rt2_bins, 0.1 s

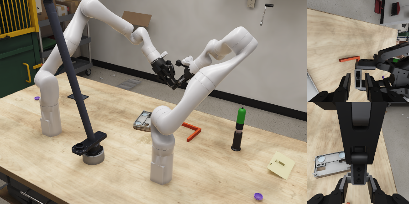R 541 -137 212, 0 65 -76, 100 0 0, 36. L 542 -102 221, -1 -71 -71, -1 -71 71, 27. Camera -912 -861 917, 77 46 -45, 52 -85 2

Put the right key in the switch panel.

0 128 128 128 128 128 128 173 128 128 128 128 128 128 202
